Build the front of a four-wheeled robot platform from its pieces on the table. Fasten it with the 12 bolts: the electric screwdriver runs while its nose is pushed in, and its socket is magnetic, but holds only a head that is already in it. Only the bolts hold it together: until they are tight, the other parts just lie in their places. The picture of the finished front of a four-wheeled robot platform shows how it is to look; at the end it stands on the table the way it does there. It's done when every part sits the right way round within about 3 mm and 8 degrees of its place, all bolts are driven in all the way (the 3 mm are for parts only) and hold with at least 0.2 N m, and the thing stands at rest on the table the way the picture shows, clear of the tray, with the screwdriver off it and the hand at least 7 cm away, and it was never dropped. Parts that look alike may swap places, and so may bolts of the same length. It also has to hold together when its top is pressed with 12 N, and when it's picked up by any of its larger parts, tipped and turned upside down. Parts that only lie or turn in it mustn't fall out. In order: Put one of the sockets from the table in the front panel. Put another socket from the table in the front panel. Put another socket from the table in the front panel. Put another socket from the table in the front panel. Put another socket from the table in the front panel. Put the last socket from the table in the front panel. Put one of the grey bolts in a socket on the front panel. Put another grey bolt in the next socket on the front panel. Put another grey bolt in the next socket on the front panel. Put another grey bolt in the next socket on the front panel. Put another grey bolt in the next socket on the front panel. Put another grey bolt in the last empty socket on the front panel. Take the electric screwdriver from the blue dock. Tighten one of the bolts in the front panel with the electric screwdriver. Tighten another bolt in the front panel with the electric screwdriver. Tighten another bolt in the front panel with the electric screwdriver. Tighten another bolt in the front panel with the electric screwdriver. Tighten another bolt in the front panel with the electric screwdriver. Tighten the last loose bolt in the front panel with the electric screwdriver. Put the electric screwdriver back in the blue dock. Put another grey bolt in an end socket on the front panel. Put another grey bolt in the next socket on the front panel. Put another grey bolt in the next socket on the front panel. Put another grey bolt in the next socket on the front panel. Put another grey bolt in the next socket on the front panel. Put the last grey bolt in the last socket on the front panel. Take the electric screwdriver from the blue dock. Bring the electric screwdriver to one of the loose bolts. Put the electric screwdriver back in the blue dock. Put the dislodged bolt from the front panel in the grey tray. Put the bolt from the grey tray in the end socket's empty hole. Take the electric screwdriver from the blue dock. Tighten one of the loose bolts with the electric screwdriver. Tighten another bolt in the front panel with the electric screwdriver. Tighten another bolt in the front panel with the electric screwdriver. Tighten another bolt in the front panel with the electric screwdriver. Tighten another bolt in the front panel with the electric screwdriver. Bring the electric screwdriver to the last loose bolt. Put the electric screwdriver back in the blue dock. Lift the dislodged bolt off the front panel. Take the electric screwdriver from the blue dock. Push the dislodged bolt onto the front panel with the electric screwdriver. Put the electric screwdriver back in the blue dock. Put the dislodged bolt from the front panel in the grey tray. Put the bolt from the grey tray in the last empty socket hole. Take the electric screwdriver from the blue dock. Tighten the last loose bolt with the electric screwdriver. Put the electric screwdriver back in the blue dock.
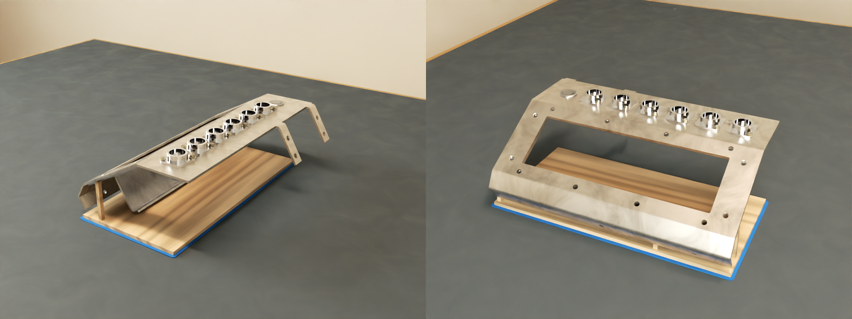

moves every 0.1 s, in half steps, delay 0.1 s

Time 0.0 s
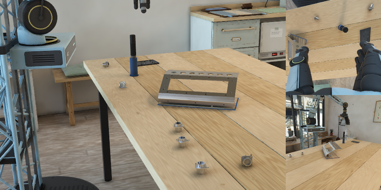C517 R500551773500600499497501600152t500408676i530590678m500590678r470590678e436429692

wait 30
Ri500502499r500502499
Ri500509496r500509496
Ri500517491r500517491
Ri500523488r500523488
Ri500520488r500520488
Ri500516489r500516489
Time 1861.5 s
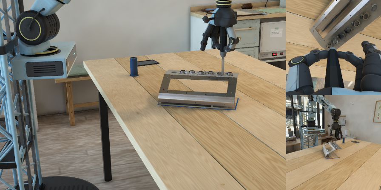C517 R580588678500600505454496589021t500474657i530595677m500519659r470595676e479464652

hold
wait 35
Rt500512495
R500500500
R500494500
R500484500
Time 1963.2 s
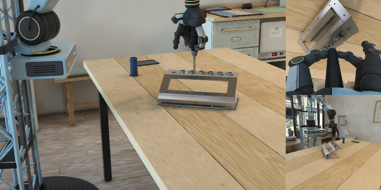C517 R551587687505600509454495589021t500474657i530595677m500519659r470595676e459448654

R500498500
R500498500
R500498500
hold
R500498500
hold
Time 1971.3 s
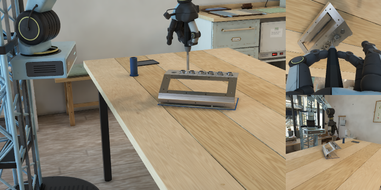C517 R544582689507599509454495589021t500474658i530595677m500519660r470595676e451444656

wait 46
Rm500480489
hold
hold
hold
hold
hold
hold
hold
hold
hold
hold
hold
hold
hold
R496498499
R492498501
R489498501
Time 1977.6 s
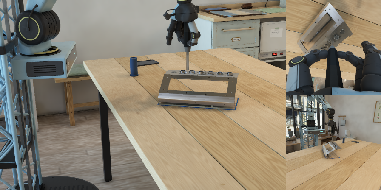C517 R544582689506599509454495589021t500474658i530595677m500519660r470595676e451444656

R487500503499500502500
R489502501
R493502502
R499502502
R502502501
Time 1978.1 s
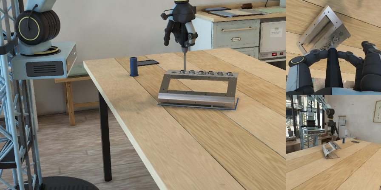C517 R541583689506599509454495589021t500474658i530595677m500519660r470595676e449443656

R500502500
R500502500
R500502500
hold
R498500499
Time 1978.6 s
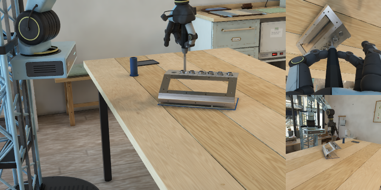C517 R542584690506599509454495589021t500474658i530595677m500519660r470595676e450443656

hold
hold
hold
hold
hold
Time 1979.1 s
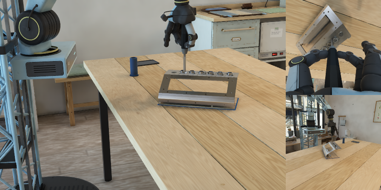C517 R541584689506599509454495589021t500474658i530595677m500519660r470595676e450443656

hold
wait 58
Rt500513493
hold
hold
R497500500500500497500
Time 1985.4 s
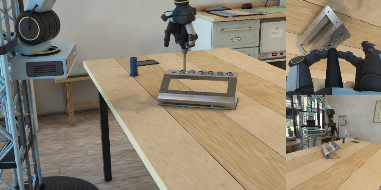C517 R541584689506599509454495589021t500474658i530595677m500519660r470595676e450443656

R492500501501500493500
R486500498502500488500
R483502496503500484500
R483502496504500483500t500512494
R481504495504500483500m500481490
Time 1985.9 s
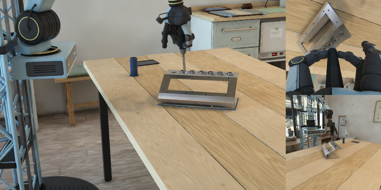C517 R539585689515598510454498589021t500474657i530595677m500519660r470595676e445441657

R481504495504500483500
R481504495504500483500
R483504496506500484500m500480489
R485504496503500487500m500480490
R488504495502500488500
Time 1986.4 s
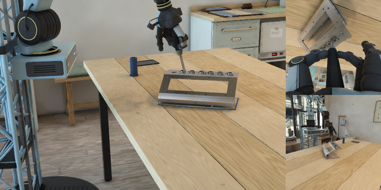C517 R534585688530594514454501589021t500474657i530595677m500519660r470595676e436437656

R491502498503500490500
R491502498502500491500
R491502495502500491500m500480489
R488504498503500490500
R490504497503500490500
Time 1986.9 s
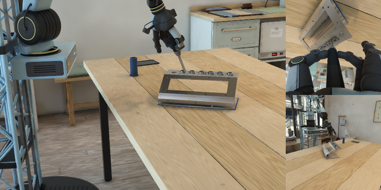C517 R532586687539591516454504589021t500474657i530595677m500519660r470595676e432436656

R490504497502500491500
R491504498502500491500
R491504498502500491500
hold
hold
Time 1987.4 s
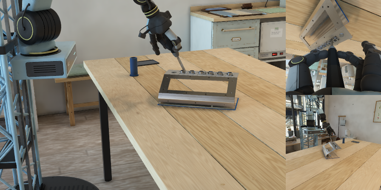C517 R529587687546587518455505589021t500474657i530595677m500519660r470595676e430436653

R506498502499500504500
R512494502498500509500
R516492503497500513500
R517492504497500516500
R519494505496500517500
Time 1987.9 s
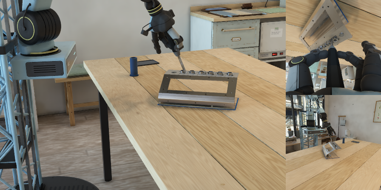C517 R532586687540590517454504589021t500474657i530595677m500519660r470595676e431436655

R520494504495500519500
R522494505493500520500e533510517
R525494505493500520500
R523494506495500519500
R523496504495500519500
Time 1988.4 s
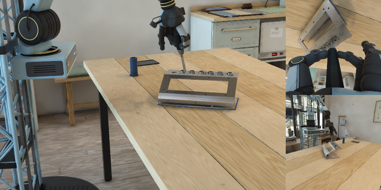C517 R537585689523596512454500589021t500474657i530595677m500519660r470595676e438438658

R522496505495500519500
R520496504496500517500
R515498504497500513500
R512498502497502510500
R506500502
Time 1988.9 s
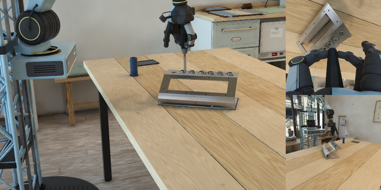C517 R541584690509599509454496589021t500474657i530595677m500519660r470595676e448442658

hold
hold
hold
hold
hold
hold
hold
hold
hold
hold
hold
hold
Rt500512495
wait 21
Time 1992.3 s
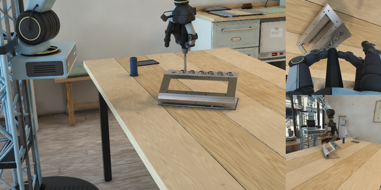C517 R542584690507599508455496589021t500474658i530595677m500519660r470595676e450443658

Rm500480489
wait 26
R501502498503500500500
R500502497
R492502494505498494500
R486502491510498488500
R487502484516500490500
R497504479518500497500
